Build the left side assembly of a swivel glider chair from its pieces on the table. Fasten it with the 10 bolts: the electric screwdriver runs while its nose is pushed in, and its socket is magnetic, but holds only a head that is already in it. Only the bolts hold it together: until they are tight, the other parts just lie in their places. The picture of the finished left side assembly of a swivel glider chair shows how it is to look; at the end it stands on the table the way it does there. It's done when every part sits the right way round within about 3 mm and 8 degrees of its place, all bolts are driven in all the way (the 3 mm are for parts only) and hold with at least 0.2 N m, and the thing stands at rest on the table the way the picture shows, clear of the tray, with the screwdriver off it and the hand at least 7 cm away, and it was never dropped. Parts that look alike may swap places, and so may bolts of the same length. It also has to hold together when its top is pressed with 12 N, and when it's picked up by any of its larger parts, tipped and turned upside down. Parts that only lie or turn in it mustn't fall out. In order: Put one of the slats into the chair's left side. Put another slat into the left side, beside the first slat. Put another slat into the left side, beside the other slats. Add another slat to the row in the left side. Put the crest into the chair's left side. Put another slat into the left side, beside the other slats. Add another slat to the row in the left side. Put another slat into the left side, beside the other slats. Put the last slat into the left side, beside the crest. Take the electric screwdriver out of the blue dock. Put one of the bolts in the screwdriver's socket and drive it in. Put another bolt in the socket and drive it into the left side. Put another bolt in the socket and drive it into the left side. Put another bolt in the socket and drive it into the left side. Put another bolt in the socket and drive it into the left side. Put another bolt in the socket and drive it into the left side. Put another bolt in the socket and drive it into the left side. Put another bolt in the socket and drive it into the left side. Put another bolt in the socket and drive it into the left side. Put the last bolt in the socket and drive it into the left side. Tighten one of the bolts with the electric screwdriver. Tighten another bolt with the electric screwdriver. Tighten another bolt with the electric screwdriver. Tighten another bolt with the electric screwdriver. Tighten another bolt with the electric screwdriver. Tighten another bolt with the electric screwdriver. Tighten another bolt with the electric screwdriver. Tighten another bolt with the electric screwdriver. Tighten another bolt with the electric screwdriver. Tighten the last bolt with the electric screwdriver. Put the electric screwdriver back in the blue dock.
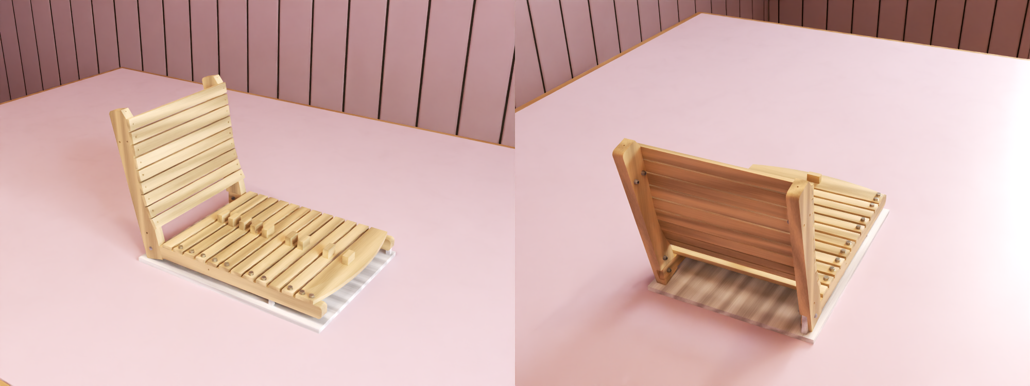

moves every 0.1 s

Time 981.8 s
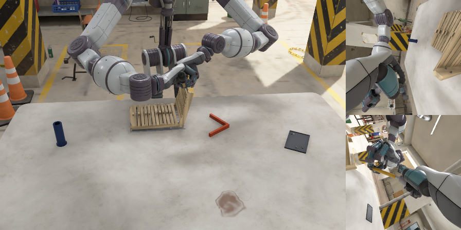C533 R528659547586551505533437570000t586617598i531558600m507549587e403647606 L515676574492567426599513501000t525450633i528434635m509444579e627660687

L500500498505500500500
L501498498509500499500
L501497498513500499500
L500495498515500499500
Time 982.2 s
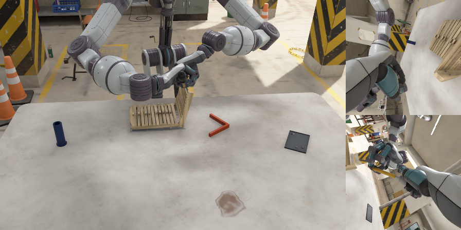C533 R528659547586551505533437570000t586617598i531558600m507549587e403647606 L515676574492577437599512503000t525450633i528434635m509444579e627656682

L499495498514500499500
L499495497510500499500
L500495497506500499500
L500495497
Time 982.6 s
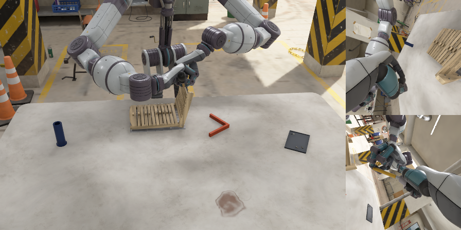C533 R528659546586551506533437570000t586617598i531558600m507549587e403647605 L515675574494585447599510504000t525450633i528434636m509444579e626651676

L499495497
L500496497
L501498496
L501498497t498496498i500503498
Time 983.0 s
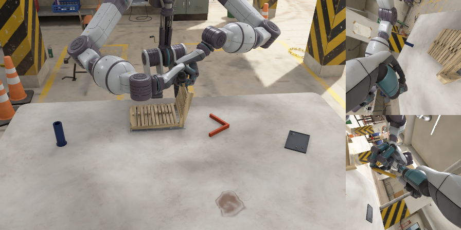C533 R528659546586551506533437570000t586617598i531558600m507549587e403647605 L515675574494585447599510504000t526450633i528435635m509444579e625651675

L500497498m500500501
L500497498t499495497
Lt499497498i500501499
Li500501500m500501502
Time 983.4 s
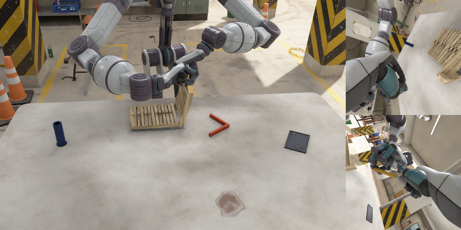C533 R528659547586551506533437570000t586617598i531558600m507549587e403647605 L514674573494585447599510504000t526449633i528436634m509444580e625651675

Lm500501503
hold
L500498499m500500502
L501500501t498497498
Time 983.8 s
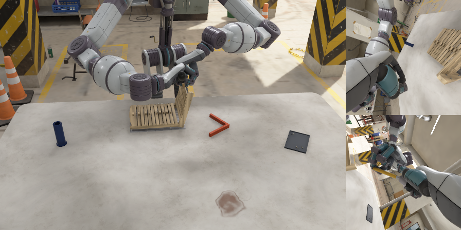C533 R528659546586551506533437570000t586617598i531558600m507549587e403647605 L514674574494585447599510504000t526449633i528436634m509445583e625651675

L502501502t498498499i500500501m499500500
L502501502i500499501
L501502502m500500501
L500502503t499499499m501500503
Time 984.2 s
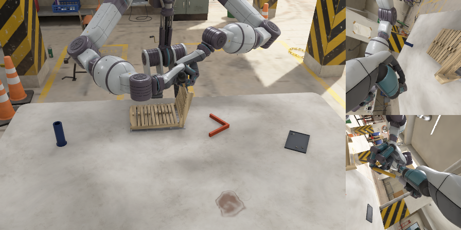C533 R528659547586551505533437570000t586617598i531558600m507549587e403647606 L515676575494585447599510504000t524449633i528435635m508445584e626651676

L500504504
L501507508m500500503
L501509510m500500503
L501506507
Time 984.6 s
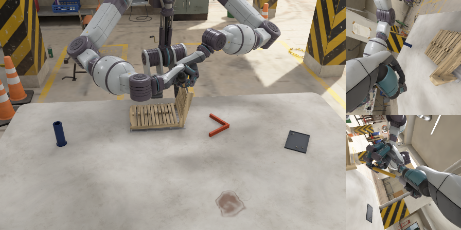C533 R528659547586551505533437570000t586617598i531558600m507549587e402648606 L515678578494585447599510504000t524449633i528435635m509445588e627653678

Lm500500502
L500500500
hold
Lm500500501
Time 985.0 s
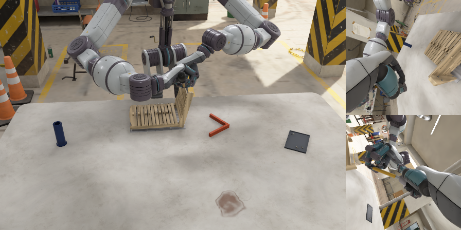C533 R528659547586551505533437570000t586617598i531558600m507549587e402648606 L515679578494585447599510504000t524449633i528435635m509445589e627653679

L500500501t501500500i499500500
L501501502t500502500i499498500m500500502
L502502504i499497500m499500502
L501501507t500506500i499494500m499500502
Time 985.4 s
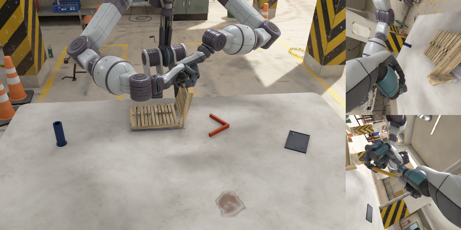C533 R528659547586551505533437570000t586617598i531558600m507549587e403648606 L516679579494585447599510504000t524451633i527432635m508446591e627653680

L501500508t500507500i499493500m500500502
L501499505
hold
hold
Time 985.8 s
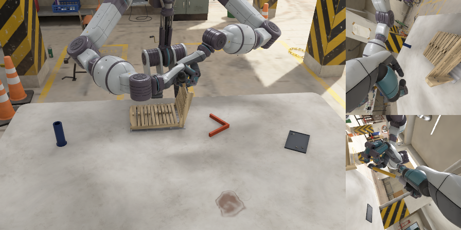C533 R528659547586551505533437570000t586617598i531558600m507549587e402648606 L516679581494585447599510504001t524457633i527426635m509446593e628654681

hold
hold
hold
hold
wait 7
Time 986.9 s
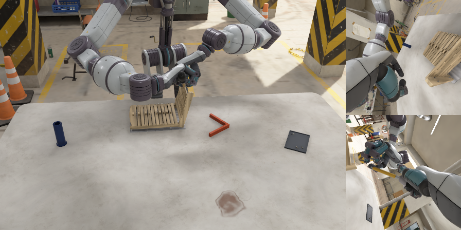C533 R528659547586551505533437570000t586617598i531558600m507549587e403648606 L516679581494585447599510504001t524458633i527426635m509446593e628653681

hold
hold
hold
hold
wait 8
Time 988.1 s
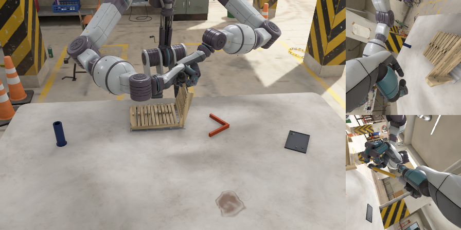C533 R528659547586551505533437570000t586617598i531558600m507549587e403648606 L516679581494585447599510504001t524458633i527426635m509446593e628653681

hold
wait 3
R500498499 L500499502
R499495496 L500498504
R495494498499499501500 L505497509500499500500
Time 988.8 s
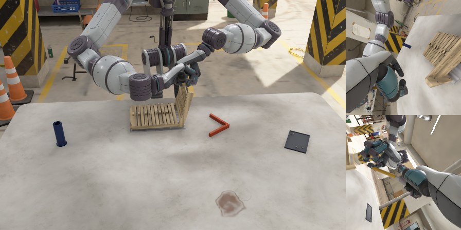C533 R528658546586551505533437570000t586617598i531558600m507549587e403647606 L516679582494585447599510504001t524458633i527426635m509446593e629653681

R489496503497498500500 L513498514501498501500
R483502516494497500500 L526502517502495501500
R480508532492495499500 L538507518502492502500
R479511542490494498500 L544510520503490503500
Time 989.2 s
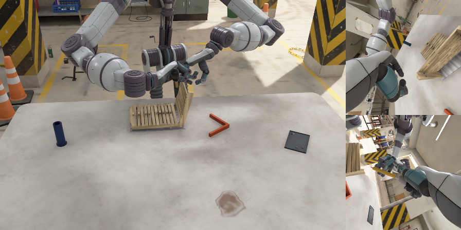C533 R520660555587550505528444578000t586617598i531558600m507549587e395646609 L529680589496586449598512513001t524458633i527426635m509446593e636653692

R480512547488493498500 L547511521503489503500
R480512547487492499500 L547510519503488503500
R479512547487491499500 L547511518504486503500
R478513547487491498500 L548512517505485504500
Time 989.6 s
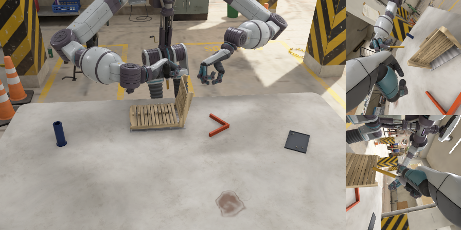C533 R511665575588548504518460590000t586617598i531558600m507549587e381644619 L550685598501589454593516533001t524458633i527426635m509446593e645653712

R478514548487491498500 L549513516505485504500
R478514547487491498500 L549513514505485503500
R478514545487491498500 L550514512504484503500
R478515543487491499500 L551514508504483504500
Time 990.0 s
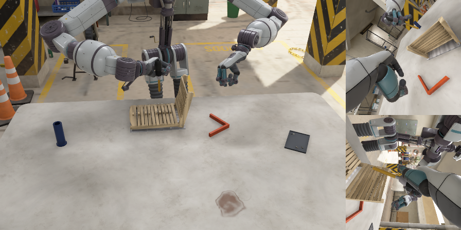C533 R502671595589545505505479598000t586617598i531558600m507549587e367637629 L572691604506592461582518555001t524458633i527426635m509446593e651650730

R479516543488491499500 L552513504505483504500
R480517543488492499500 L552512500505483504500
R480519541489492499500 L550514497505482504500e505493516
R479520540489492499500 L549513494505482504500
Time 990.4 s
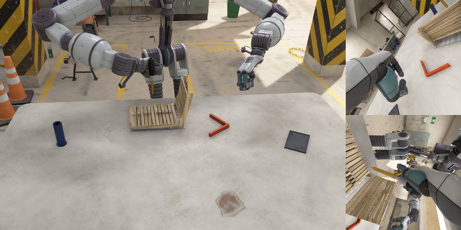C533 R494679614590544506494498600000t586617598i531558600m507549587e357626636 L594697604508595470563518575001t524458633i527426635m509446593e654646741

R478522539490493499500 L550513490505483503500
R478522537491494500500 L550513485505483503500
R480524536491494500500 L550516482505482504500
R484525530493496500500 L547516477505483504500
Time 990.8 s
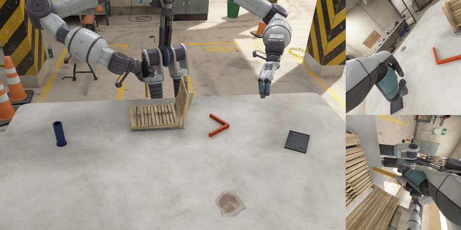C533 R485690630590542508486512598000t586617598i531558600m507549587e350613640 L616703597508598480540515590001t524458633i527426635m509446593e654647741

R489524522496497501500 L545514474504483503500
R493520512 L543514471504483503500
R497516506500499501500 L544515469504484503500
R499511502 L545514468504485503500
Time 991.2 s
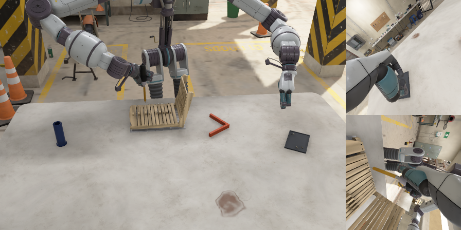C533 R483698635590542508484514598000t586617598i531558600m507549587e349614642 L635709585505599489517510598001t524458633i527426635m509446593e651651731

R500506500 L546514470504485503500
R500502500 L545512469504486502500
R499501500 L543513468504487502500
L540515469503488501500e488500461
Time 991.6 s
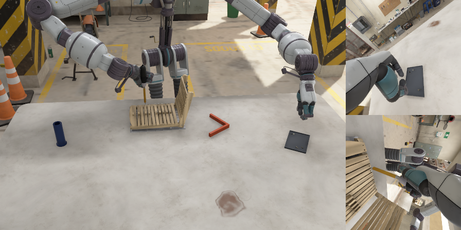C533 R482700635590543508484514598000t586617598i531558600m507549587e350615642 L655715573501600496496504600001t524458633i527426635m509446593e647653715

L537520472502489501500
L531523476502491500500
L523526482501493500500
L513524489
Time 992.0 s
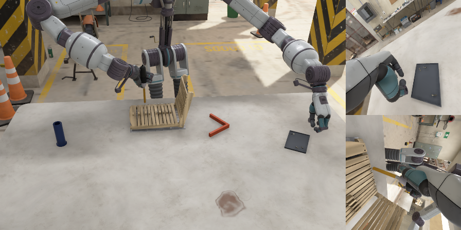C533 R482700635590543509484514598000t586617598i531558600m507549587e350615642 L667726564498600500483500599001t524458633i527426635m509446593e640653700

L505522496500499499500
L501514499
hold
hold
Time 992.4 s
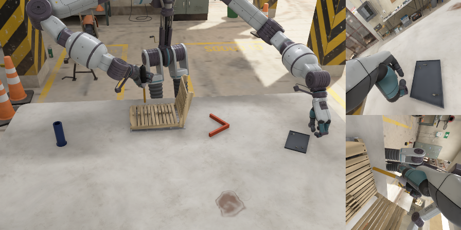C533 R482699635590543508484514598000t586617598i531558600m507549587e350615642 L668731563499600500483500599001t524458633i527426635m509446593e638655697

hold
hold
hold
hold
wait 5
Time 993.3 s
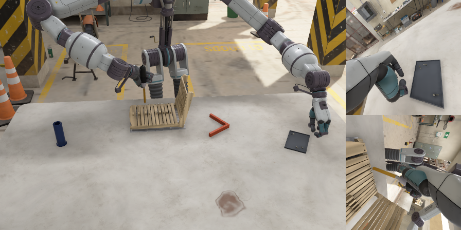C533 R482700635590543509484514598000t586617598i531558600m507549587e350615642 L668731563500600500483500599001t524458633i527426635m509446593e638655697

hold
hold
hold
hold
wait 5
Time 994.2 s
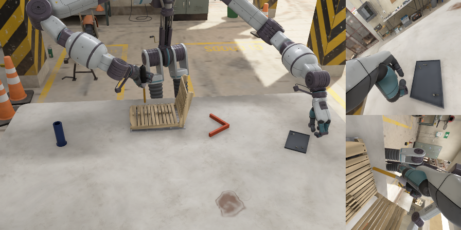C533 R482700635590543509484514598000t586617598i531558600m507549587e350615642 L668731563500600500483500599001t524458633i527426635m509446593e638655697

hold
hold
hold
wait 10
R500501500
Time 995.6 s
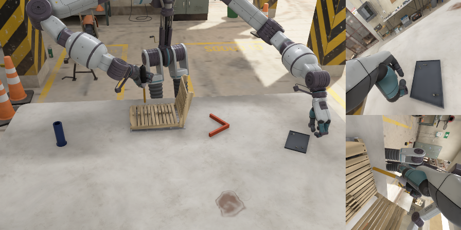C533 R482700635590543509484514598000t586617598i531558600m507549587e350615642 L668731563500600500483500599001t524458633i527426635m509446593e638655697

R500503500
R500503501
hold
R499500500
